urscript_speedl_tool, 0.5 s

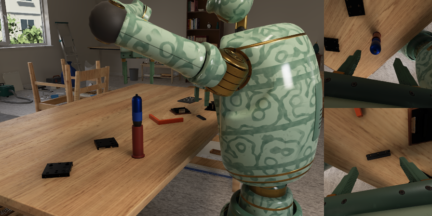R 198 339 1452, 0 100 0, -34 0 94, 95. L -78 155 981, 0 100 0, 100 0 4, 75. Base. Camera 427, 0 25 97, 100 0 0

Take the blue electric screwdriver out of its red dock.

speedl(in_tool([0.000, 0.000, 0.000, 0.00, 0.00, 0.00]), a=5) # right
rq_move(35) # right
speedl(in_tool([-0.004, -0.007, 0.106, 0.00, 0.00, 0.00]), a=5) # left
rq_move(82) # left
set_base([0.000, 0.000, 0.000])
